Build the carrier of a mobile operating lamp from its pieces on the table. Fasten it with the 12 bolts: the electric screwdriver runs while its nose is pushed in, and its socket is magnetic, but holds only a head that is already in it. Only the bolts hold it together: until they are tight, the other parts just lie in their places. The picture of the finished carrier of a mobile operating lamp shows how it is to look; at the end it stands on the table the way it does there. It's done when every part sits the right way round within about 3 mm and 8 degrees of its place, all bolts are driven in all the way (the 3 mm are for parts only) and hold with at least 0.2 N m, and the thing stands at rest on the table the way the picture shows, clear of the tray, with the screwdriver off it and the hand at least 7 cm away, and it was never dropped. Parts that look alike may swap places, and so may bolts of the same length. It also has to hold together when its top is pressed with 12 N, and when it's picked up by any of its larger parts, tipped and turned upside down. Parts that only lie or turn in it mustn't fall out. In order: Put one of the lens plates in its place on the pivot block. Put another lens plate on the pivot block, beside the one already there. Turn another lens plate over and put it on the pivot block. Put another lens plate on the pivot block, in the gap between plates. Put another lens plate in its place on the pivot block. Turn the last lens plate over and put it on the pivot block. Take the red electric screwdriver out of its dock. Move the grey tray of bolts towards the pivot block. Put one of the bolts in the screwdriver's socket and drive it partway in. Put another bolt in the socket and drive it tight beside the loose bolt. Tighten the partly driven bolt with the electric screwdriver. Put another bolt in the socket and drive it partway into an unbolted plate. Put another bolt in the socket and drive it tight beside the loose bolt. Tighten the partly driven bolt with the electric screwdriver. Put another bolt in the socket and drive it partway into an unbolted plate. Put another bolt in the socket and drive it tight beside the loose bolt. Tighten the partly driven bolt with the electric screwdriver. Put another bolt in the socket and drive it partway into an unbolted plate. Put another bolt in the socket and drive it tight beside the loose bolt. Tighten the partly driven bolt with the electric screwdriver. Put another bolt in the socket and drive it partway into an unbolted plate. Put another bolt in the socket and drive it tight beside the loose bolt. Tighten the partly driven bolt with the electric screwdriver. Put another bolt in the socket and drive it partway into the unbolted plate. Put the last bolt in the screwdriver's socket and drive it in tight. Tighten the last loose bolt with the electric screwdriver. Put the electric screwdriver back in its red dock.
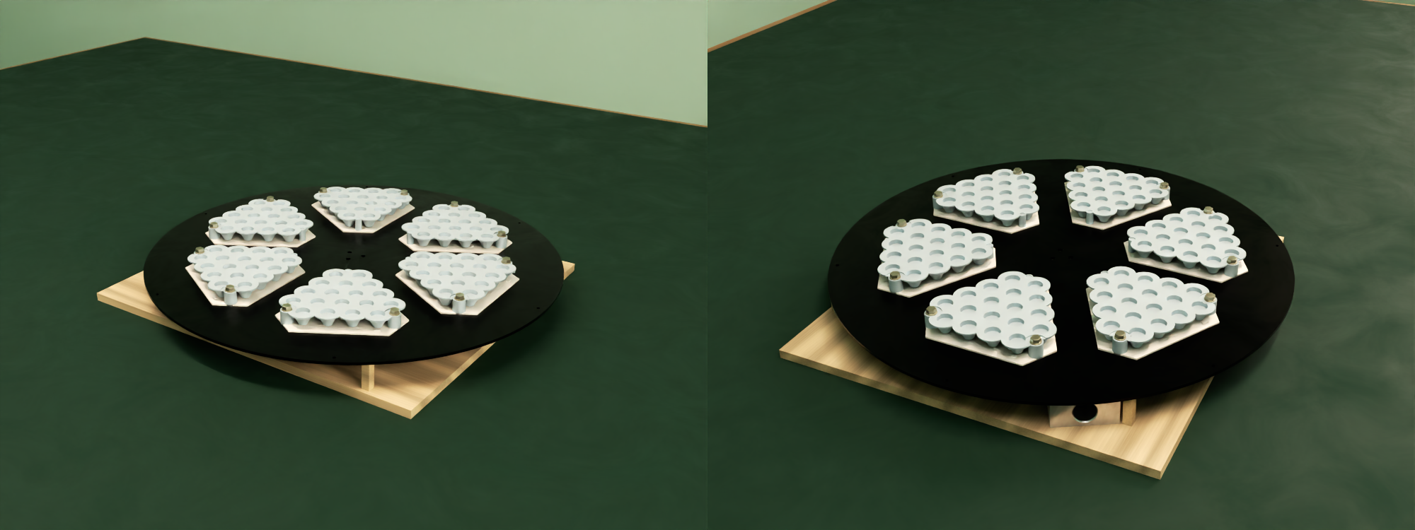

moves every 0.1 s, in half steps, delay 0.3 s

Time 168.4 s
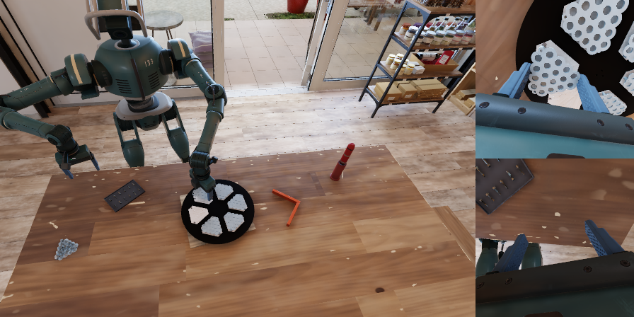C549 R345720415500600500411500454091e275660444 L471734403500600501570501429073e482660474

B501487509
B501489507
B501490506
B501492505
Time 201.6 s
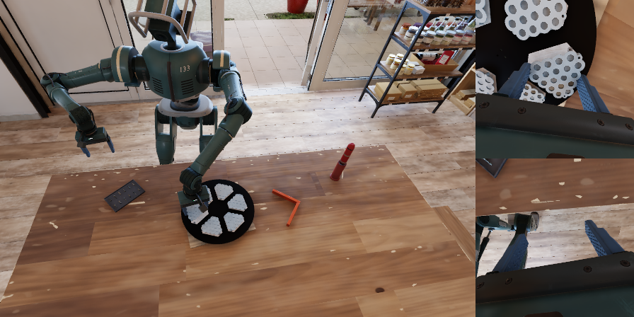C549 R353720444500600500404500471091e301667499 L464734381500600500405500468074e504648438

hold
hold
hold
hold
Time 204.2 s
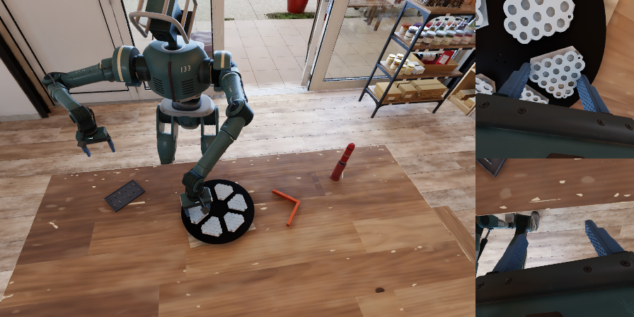C549 R353720444500600500404500472091e302668500 L466739382500600500405500469074e506651437

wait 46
L500500500500500500514
L500500500500500500510
hold
hold
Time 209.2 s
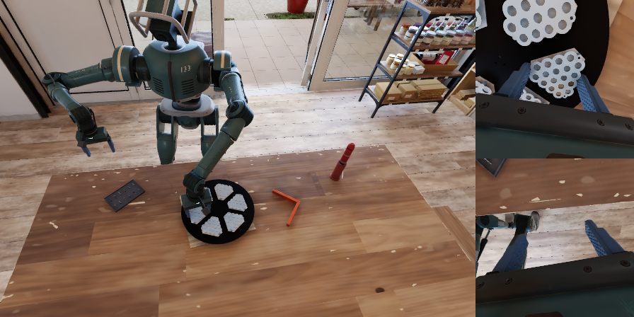C549 R353720444500600500404500472091e302668500 L466740382500600500405500469074e506651437

L500498500
L500492500
L502482498
L502470498
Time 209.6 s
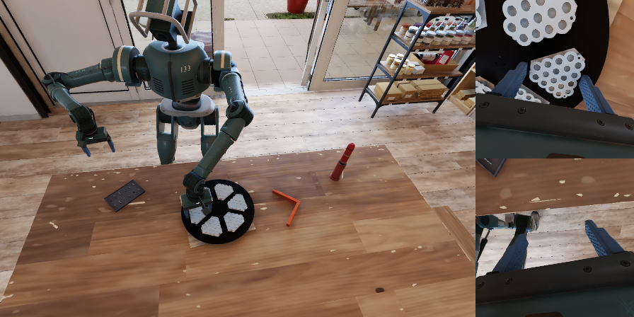C549 R353720444500600500404500472091e302668500 L466740382500600500405500469084e506651437

L506460499500498500495
L517454505500496498500
L534454515500494498495
L556458523500490498500e562472524
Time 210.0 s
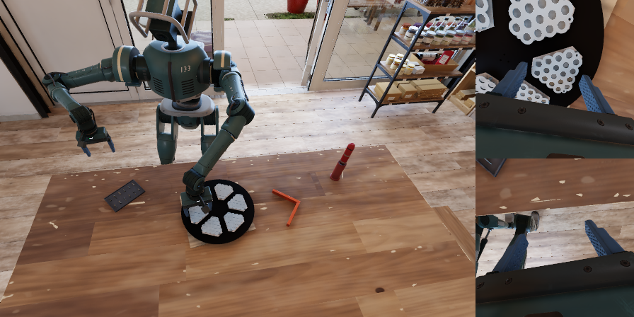C549 R353720444500600501404500472091e302668500 L467736381500600500405500469084e507649437

L574462530499486496496
L583464536499484496500
L588462539499482496500e583480544
L589466535499482496500
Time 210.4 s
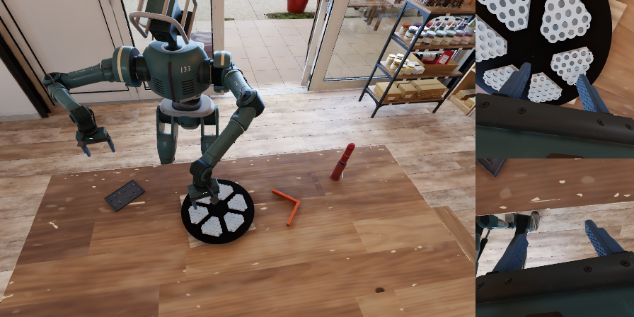C549 R353720444500600501404501472091e302668500 L474727384501600499407501464074e516642440

L588468531499484496500
L590470532499484496500
L593468534499482494500e566502560
L592466538499482496500
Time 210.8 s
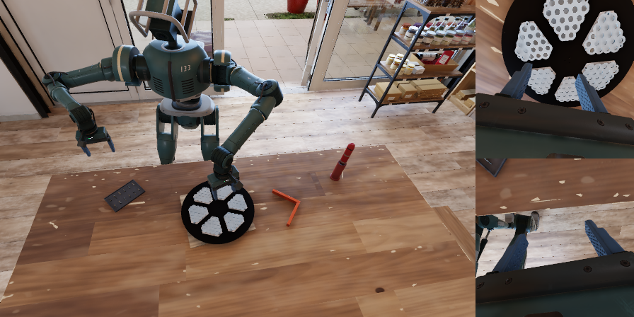C549 R353720444500600500404500472091e302667500 L496718392505600498413503451070e533637450

L592464538499482496500
L590460538499484494500
L590462538499484494500
L593466534497482496500e542518563
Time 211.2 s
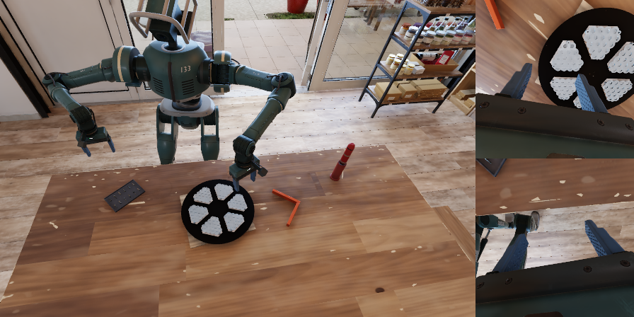C549 R353720444500600501404501472091e302668500 L514711399508600497419504441070e548637462

L595468533497482496500
L596466537497482495500
L594462538497482495500
L593464536497482496500
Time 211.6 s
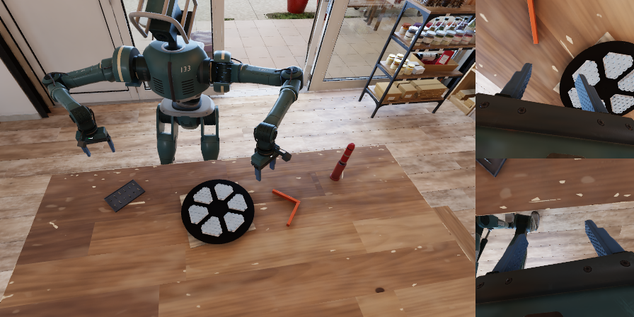C549 R353720444500600500404500472091e302668500 L537702407511599496429505430070e558638477

L595466533497482496500
L597466533497484495500
L595466533497484495500
L589466536497482495500
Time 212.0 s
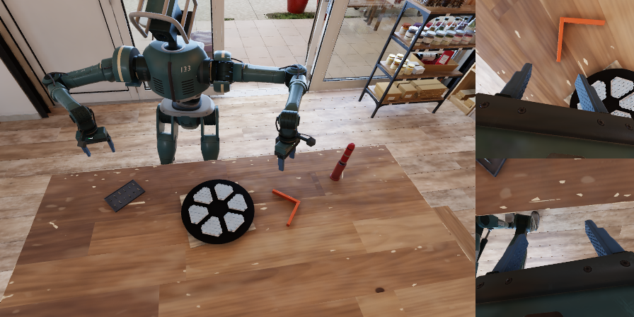C549 R353720444500600500404500472091e302668500 L558694415514599495440505420070e565643490

L585466537497482495500
L583466534497484495500
L582466532497484496500
L585466533497484496500
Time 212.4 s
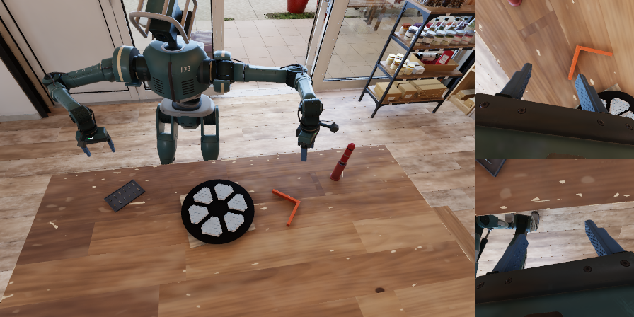C549 R353720444500600501404500472091e302668500 L578687423518598494451504413070e567647499

L589468536495482495500
L594468538495482495500
L591470534495484495500
L579482524497486495500
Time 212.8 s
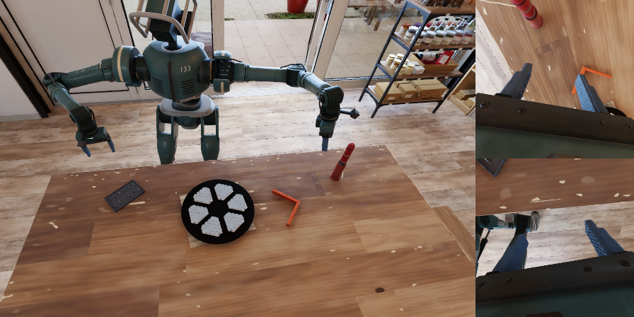C549 R353720444500600500404500472091e302668500 L597679430521598494462503408070e568649502

L563500517497490496500
L543518509498494498500
L527526504
L513524501
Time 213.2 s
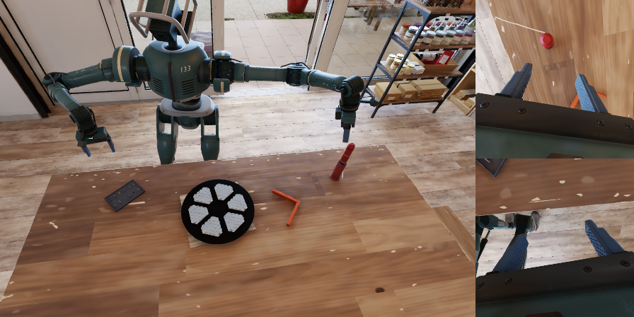C549 R353720444500600500404500472091e302668500 L616674436524597494473500404070e568648502

L504516501500500498500
hold
hold
hold
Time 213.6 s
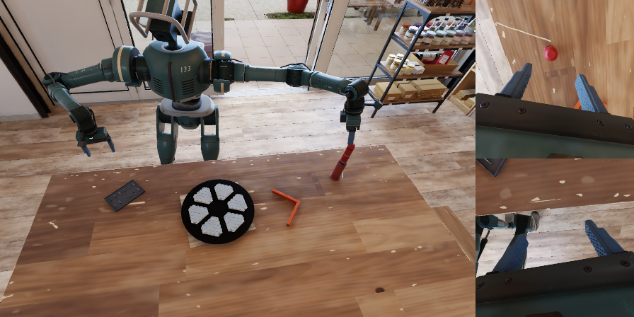C549 R353720444500600501404500472091e302668500 L621679438525597493475500403070e568648502

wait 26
L502504500
L504510501
L507518505
L510530508
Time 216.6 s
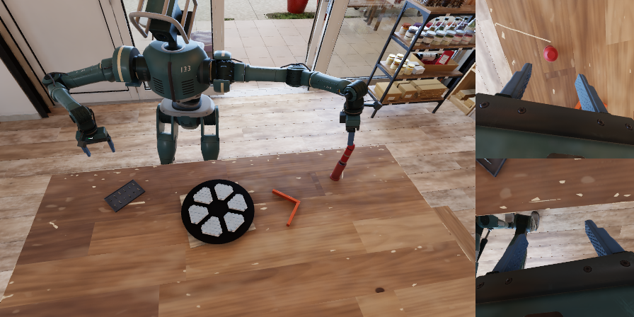C549 R353720444500600500404500472091e302668500 L621680438525596493475500403070e568649502

L514542507
L517550505
L519556502
L518558500
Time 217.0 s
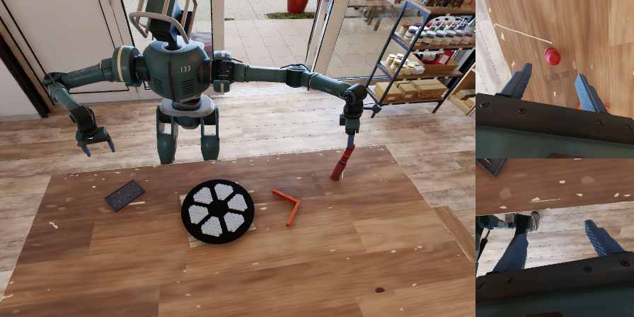C549 R353720444500600500404500472091e302668500 L623685439525596493475500403070e568650503

L518556498
L516554497
L512548498
L507538496
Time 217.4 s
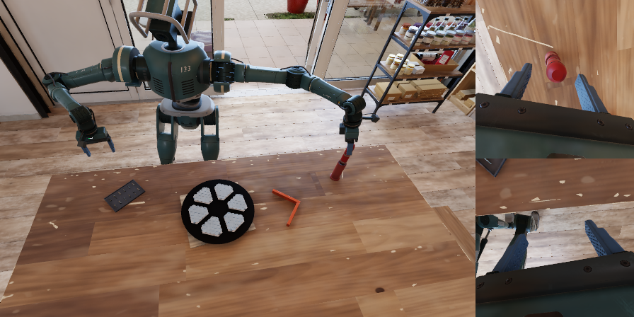C549 R353720444500600500404500472091e302668500 L626696439525597493475500403070e569651503

L505524497500500500500
L502512500
L500506500
L500502500
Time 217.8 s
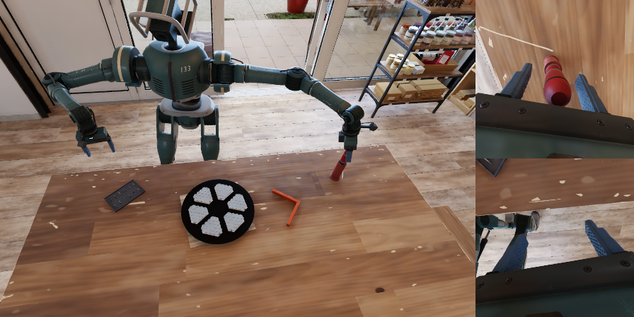C549 R353720444500600500404500472091e302668500 L629706438525597493475500403070e568652501

hold
L500498500500500500460
L500500500500500500460
L500500500500500500460
L500500500500500500460
